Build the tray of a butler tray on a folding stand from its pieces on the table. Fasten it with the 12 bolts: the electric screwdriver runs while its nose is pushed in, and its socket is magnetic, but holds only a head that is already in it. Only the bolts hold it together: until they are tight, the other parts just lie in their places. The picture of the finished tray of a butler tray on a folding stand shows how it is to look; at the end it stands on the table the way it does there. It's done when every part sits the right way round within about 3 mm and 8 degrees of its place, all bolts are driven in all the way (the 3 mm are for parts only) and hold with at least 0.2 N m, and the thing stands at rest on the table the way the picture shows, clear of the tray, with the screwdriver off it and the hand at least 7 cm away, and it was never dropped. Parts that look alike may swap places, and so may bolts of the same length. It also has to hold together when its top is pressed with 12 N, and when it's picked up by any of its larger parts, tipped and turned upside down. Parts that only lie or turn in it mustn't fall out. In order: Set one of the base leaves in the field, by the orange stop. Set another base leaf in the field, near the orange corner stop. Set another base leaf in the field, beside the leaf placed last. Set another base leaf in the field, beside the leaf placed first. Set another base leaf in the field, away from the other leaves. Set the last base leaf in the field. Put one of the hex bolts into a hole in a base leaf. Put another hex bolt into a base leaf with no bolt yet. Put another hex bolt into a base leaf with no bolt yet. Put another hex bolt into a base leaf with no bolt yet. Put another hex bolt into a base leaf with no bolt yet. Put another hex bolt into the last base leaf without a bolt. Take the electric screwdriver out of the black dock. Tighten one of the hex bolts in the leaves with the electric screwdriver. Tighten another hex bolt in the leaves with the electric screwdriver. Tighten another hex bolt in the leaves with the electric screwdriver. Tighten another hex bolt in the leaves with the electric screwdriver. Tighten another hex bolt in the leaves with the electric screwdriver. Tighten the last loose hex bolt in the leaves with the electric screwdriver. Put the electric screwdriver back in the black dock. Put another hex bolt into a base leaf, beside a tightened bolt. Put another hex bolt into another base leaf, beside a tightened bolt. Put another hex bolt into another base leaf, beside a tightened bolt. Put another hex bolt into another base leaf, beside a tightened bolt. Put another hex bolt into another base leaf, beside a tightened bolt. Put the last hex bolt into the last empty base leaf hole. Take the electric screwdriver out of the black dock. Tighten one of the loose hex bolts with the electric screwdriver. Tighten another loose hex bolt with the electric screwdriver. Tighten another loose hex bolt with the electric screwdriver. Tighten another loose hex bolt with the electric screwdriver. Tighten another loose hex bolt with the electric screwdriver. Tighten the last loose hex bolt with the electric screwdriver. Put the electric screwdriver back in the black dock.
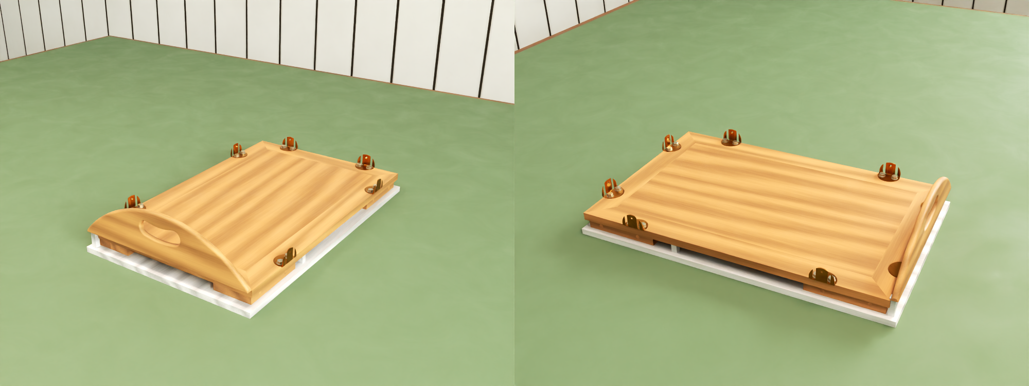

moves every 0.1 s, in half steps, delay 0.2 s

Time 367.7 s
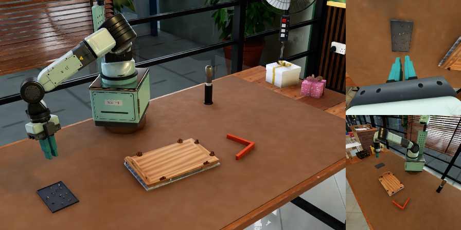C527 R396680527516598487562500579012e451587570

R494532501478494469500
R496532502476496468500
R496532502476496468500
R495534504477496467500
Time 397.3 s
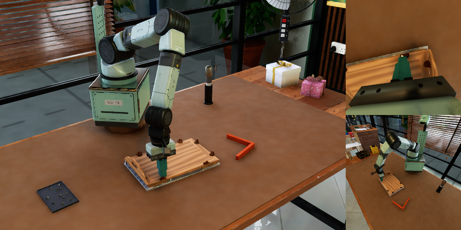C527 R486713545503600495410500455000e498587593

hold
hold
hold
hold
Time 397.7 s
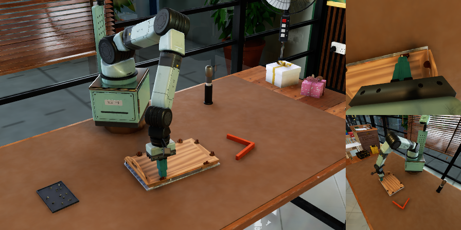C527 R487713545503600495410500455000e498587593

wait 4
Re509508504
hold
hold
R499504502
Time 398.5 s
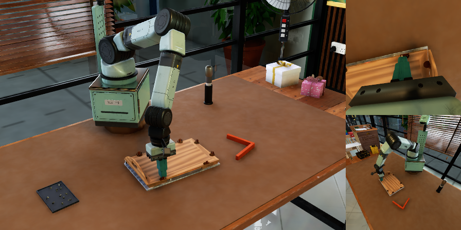C527 R486713545503600495410500456000e499588593

hold
R499504504
hold
R499504504
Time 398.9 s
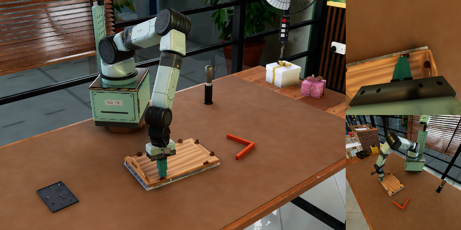C527 R486713545503600495410500456000e498588593

R498504503
hold
R498504503
R499504504
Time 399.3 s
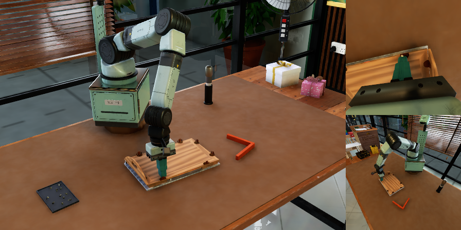C527 R486713546503600495410500455000e498588593

hold
R499502504
hold
hold
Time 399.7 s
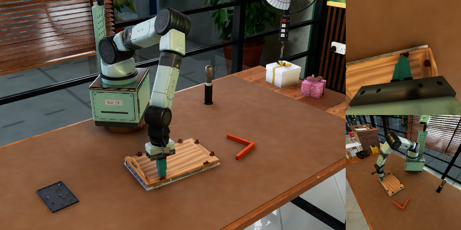C527 R486713546503600495410500456000e498588593

hold
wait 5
R500500500
R500498500
R500496500
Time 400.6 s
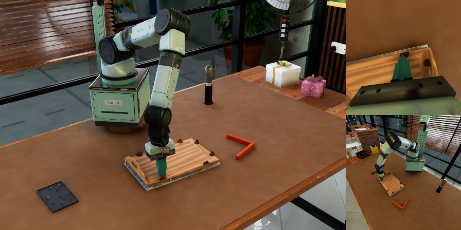C527 R486713546503600495410500456000e498587593

hold
R499498502
R498498503
R499498504
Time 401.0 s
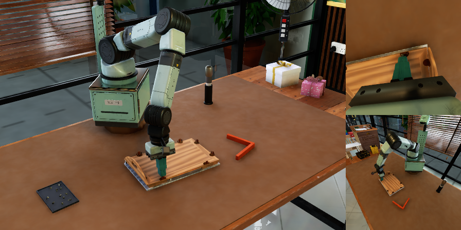C527 R486713546503600495410500456000e498587594

hold
hold
R500500500
hold
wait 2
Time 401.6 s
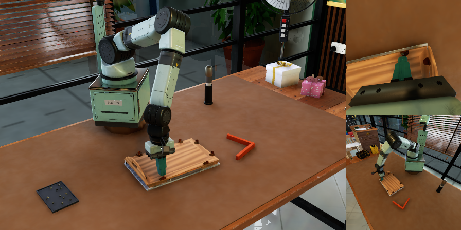C527 R486712547503600495410500456000e498587594

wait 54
R500498500
R500494500
R500488500
R502482501
R494472501
R481462499
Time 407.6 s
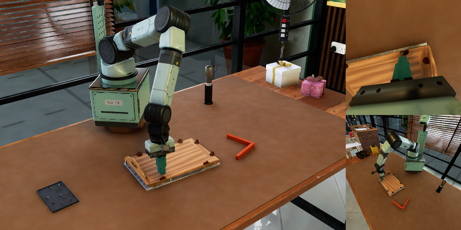C527 R486710547503600495410500456000e498585595

R461452497502500501511
R439440496
R420442495502500501500
R403458492503502502500
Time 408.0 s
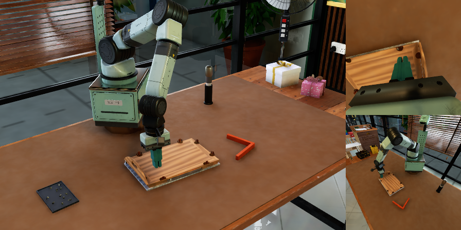C527 R480702547502600496410500455010e496580597

R392478489
R391492491503502502500
R391498494506502502500
R389500497509502504500
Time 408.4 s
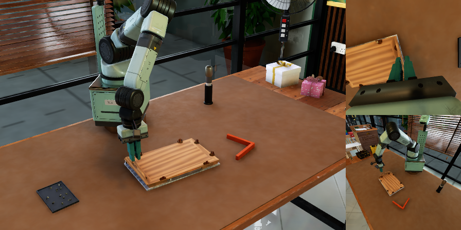C527 R460694545501600497410500456011e486573593

R391500498516502509500
R398498498525502513500
R408498498533502516500
R416500497534502517500
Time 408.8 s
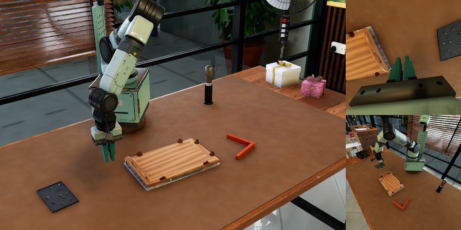C527 R435694544496599509409500458011e476579583

R425502495536502518500
R432502496536500516500
R434502497537500517500
R432502498537502517500
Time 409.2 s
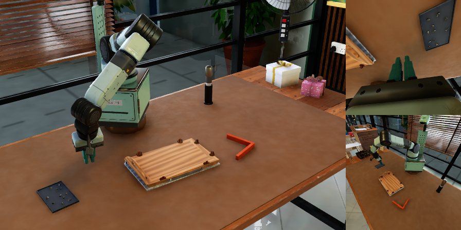C527 R418694543484593534409500459011e473594573

R432504498534502517500e471596465
R426506501534502517500e469614468
R428512500536500516500e460620474
R422522499534500514500e439620479
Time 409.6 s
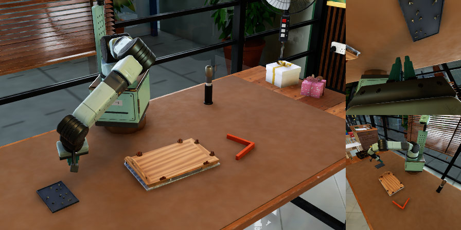C527 R406694543476580554408500460011e468607567

R428530498528500513500
R434536497523500509500
R447536494515500506500
R463532496
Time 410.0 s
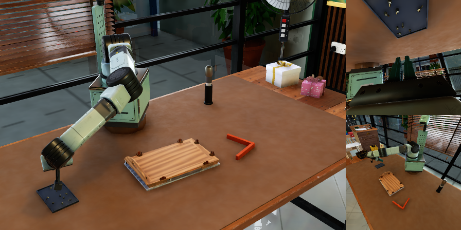C527 R391699543469563571408500460011e456631563

R480524498502500501500
R491518499
R497514500
hold
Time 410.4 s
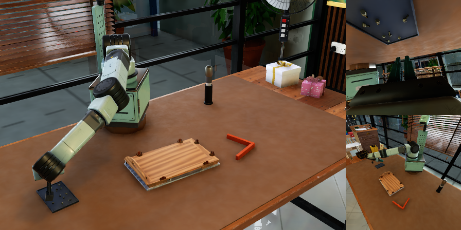C527 R384706542468559574408500460011e443641562

hold
hold
hold
hold
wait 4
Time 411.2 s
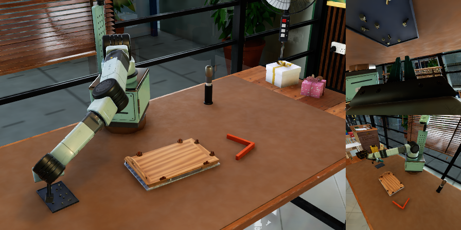C527 R384706542468559574408500460011e443641562

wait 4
R501502498
R502506497
R502510497
R502512497
R501512498
R502512497
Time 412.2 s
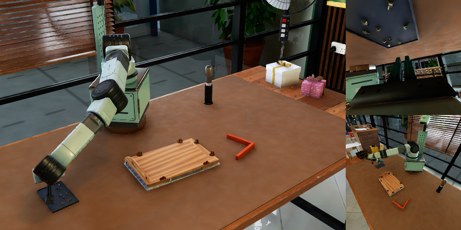C527 R384708541468559574408500460011e443642562

R502512497
R502512497
R501512498
R501512498
